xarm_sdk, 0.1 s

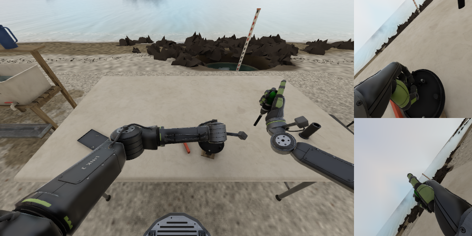R 552 -345 302, 81 54 20, 51 -84 22, 0, tips 68 94 80, 22 47 83, 6 36 71, -12 35 71, -28 43 74. L 488 -171 61, 6 -1 -100, -99 14 -7, 1, tips 18 -34 106, 19 -56 109, 7 -45 64, -10 -42 58, -21 -41 52. Base. Head 0 45. Camera 104 -4 593, 71 0 -71, 0 -100 0
right.set_servo_cartesian([552.4, -344.8, 301.8, 46.9, -72.8, 165.6])
right.set_gripper_position(0)
right.move_thumb(68.2, 94.1, 79.5)
right.move_index(21.8, 47.3, 82.9)
right.move_middle(5.6, 36.1, 71.3)
right.move_ring(-11.6, 35.0, 70.7)
right.move_little(-28.0, 43.2, 73.9)
left.set_servo_cartesian([488.3, -170.9, 61.1, -176.3, -0.1, -98.3])
left.set_gripper_position(9)
left.move_thumb(17.6, -34.1, 106.4)
left.move_index(18.9, -55.8, 108.5)
left.move_middle(6.6, -44.6, 64.3)
left.move_ring(-10.1, -42.0, 57.5)
left.move_little(-21.4, -40.9, 52.4)
base.move(0.0, 0.0, 0.0)
head.move(0.0, 45.0)

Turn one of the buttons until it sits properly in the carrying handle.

right.set_servo_cartesian([552.4, -344.9, 302.1, 47.6, -72.9, 165.0])
right.move_thumb(63.8, 95.9, 79.8)
right.move_index(21.8, 46.6, 80.9)
right.move_middle(5.5, 38.3, 69.6)
right.move_ring(-11.8, 36.4, 67.7)
right.move_little(-27.9, 43.1, 72.4)
left.set_servo_cartesian([487.3, -170.9, 60.8, -176.3, -0.1, -98.3])
left.set_gripper_position(0)
left.move_thumb(17.9, -38.1, 104.4)
left.move_index(19.4, -51.2, 105.7)
left.move_ring(-10.6, -41.4, 57.9)
left.move_little(-21.0, -40.9, 52.5)
base.move(0.0, -0.1, 0.0)
